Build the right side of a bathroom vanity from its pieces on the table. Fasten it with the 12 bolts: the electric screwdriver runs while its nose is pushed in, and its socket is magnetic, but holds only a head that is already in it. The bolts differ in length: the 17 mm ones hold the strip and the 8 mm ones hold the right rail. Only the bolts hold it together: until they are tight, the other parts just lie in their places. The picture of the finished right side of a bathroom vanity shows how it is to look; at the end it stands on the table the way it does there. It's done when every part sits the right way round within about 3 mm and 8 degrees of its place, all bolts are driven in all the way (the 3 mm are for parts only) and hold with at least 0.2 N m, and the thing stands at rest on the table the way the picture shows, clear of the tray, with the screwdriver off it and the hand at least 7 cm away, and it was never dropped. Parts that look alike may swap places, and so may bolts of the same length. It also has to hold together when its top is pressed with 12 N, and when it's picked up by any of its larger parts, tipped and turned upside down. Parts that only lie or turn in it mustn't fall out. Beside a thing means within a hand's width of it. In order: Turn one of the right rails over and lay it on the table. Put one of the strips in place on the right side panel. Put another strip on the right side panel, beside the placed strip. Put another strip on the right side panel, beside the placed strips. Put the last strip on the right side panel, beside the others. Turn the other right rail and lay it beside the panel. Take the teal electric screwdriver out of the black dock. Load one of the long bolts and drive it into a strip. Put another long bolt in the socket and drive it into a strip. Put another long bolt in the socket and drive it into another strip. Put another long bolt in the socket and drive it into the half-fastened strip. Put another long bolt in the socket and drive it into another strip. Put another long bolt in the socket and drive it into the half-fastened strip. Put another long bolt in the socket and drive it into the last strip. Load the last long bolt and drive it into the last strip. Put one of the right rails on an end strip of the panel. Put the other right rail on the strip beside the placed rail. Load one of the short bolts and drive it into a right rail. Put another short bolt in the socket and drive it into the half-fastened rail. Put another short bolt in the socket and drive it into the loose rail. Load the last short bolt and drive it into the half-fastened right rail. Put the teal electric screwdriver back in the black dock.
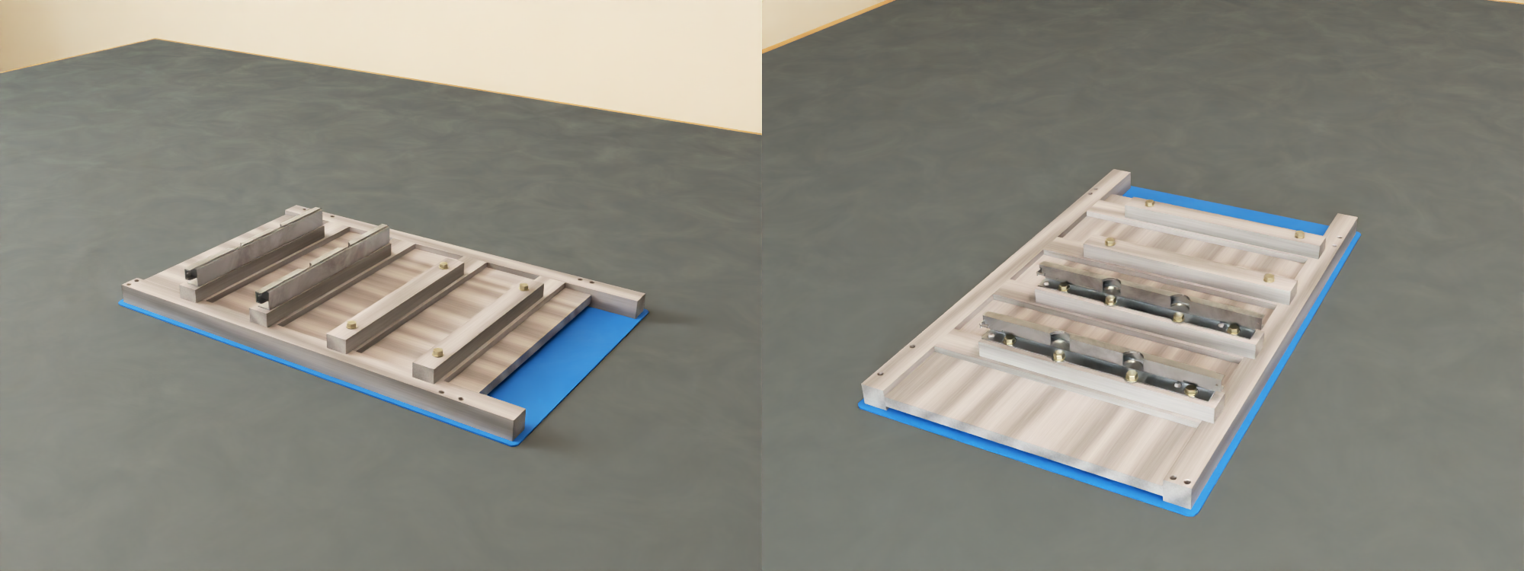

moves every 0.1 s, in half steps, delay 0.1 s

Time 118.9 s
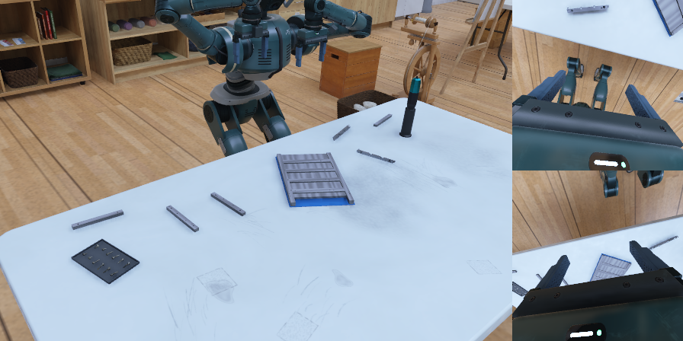C530 R496628660500600500578500562110e424589674 L551639691500600499421500438110e606614736

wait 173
R500498500 L500498500
R500488500e500488500 L500488500
R500472500e500472500 L500472500e500472500
R500456500e500456500 L500456500e500456500
R500450500e500448500 L500450500e500448500
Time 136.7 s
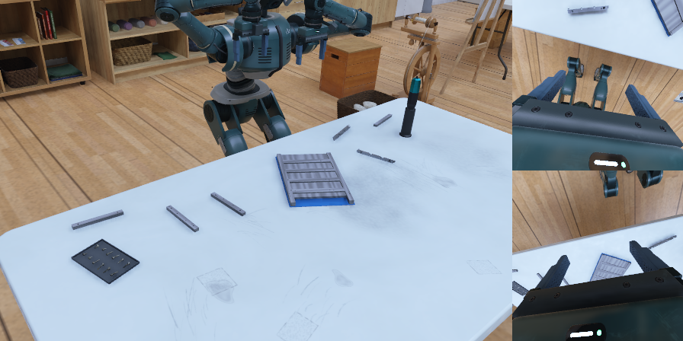C530 R496626660500600500578500562110e424586674 L551636691500600499421500438110e606611736

R500448500e499446498 L500448500e502446499
R500454500e498452497 L500454500e502454499
R500468500e498464497 L500468500
hold
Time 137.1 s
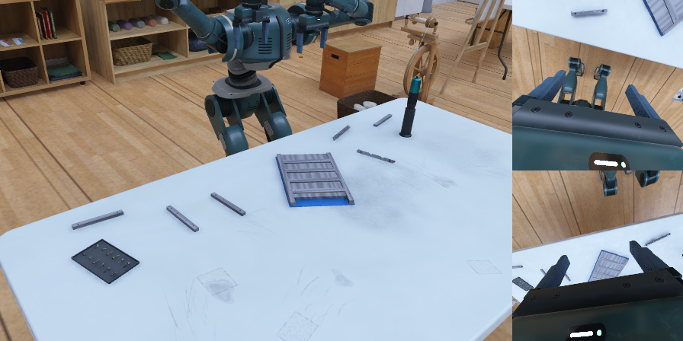C530 R496615660500600500578500562110e424576675 L551625691500600499421500438110e605600736

L500498500
R500500500
hold
hold
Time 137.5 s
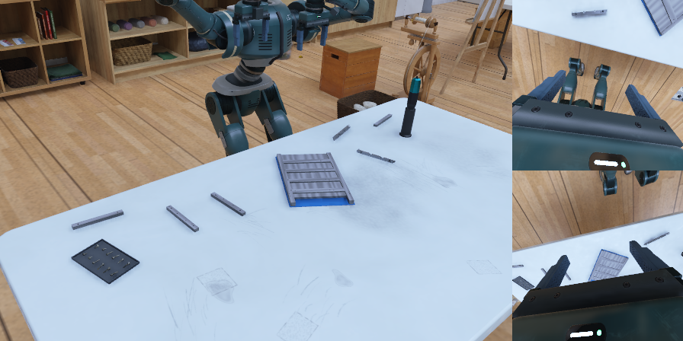C530 R496613660500600500578500562110e424574674 L551624691500600500421500438110e606598736

hold
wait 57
L500500500500500500460
L502504499500498500460
L503508498500494500460e503494505
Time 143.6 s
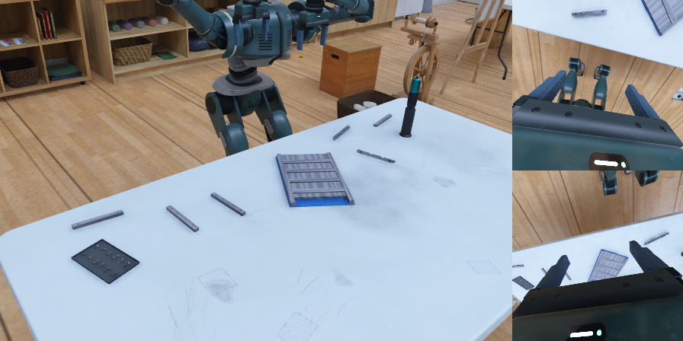C530 R496613660500600500578500562110e424573674 L551624691500600499421500438104e606598736

L508516493500484500460e507488512
L513526487500474500460e509484515
L517536485500466500460e509480518
L517542482500464500461e505474520
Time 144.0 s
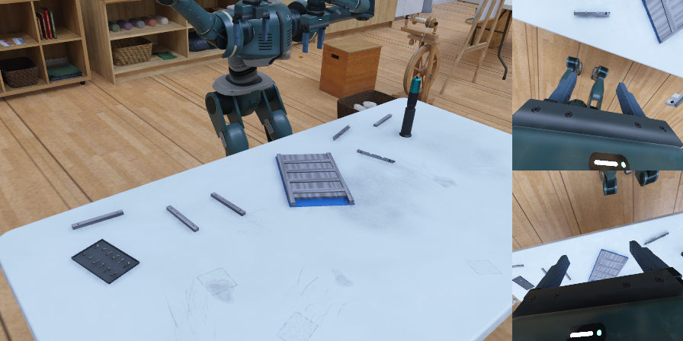C530 R496613660500600500578500562110e424573674 L553627690500600500429500430068e607596738

L519542481500462500500e505482516
L520540483500462500500
L521540485500462500500
L520540483500462500500
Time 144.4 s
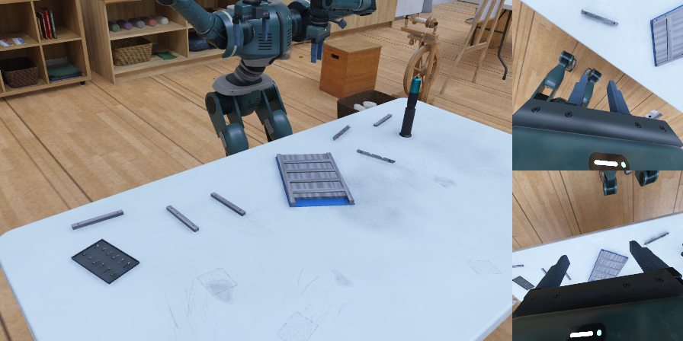C530 R496613660500600500578500562110e424573674 L557636686501600500451500413032e608593741

L518540484500462500500
L516540483499462498500
L517542482499462498500
L517544482498464501500
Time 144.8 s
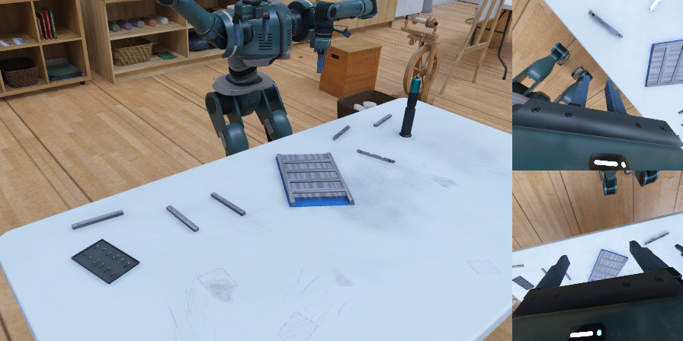C530 R496613660500600500578500562110e424573674 L561645682501600500477500403029e609596740

L518546484498464501500
L518546484500462500500
L517546482500462500500
L517548482500462500500
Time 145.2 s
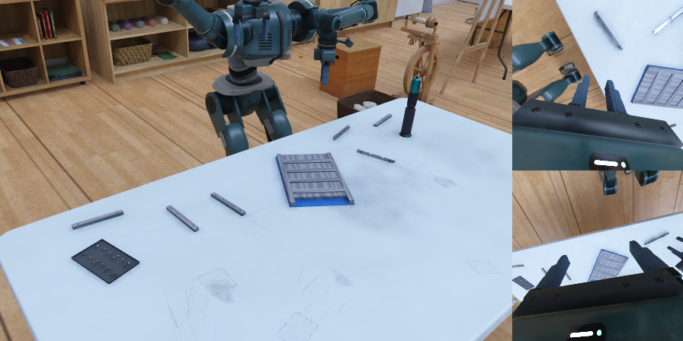C530 R496613660500600500578500562110e424573674 L565654678500600500505500400029e610601739

L517546482500462500500
L517548485500462500500
L518548484499462498500
L517548482499464498500
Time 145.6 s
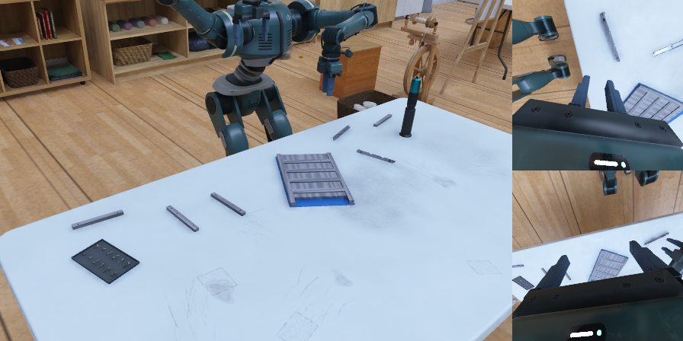C530 R496613660500600500578500562110e424573674 L569665674500600500533500405029e611605738

L517546482500464500500
L516546483500462500500
L518550484500462500500
L518558484500462500500
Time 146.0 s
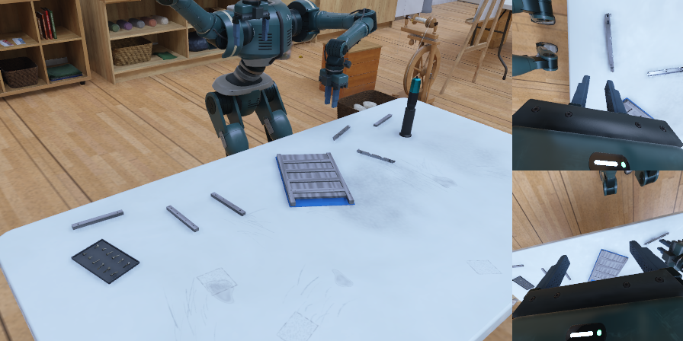C530 R496613660500600500578500562110e424573674 L573675670501600500557500418029e610610736

L518564484497464499500
L514572485497468499500
L511568487500474500500
L508556490500482500500
